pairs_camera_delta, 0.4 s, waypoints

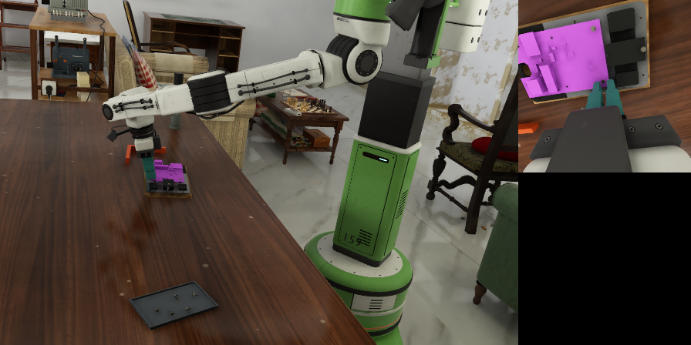R -324 4 1512, 9 91 41, 21 39 -90, 10. Base. Camera 629, 13 -92 -36

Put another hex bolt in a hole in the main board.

position x=+20 y=-17 z=-23 rotation rx=+0.0 ry=-4.0 rz=-0.4 grip=+22
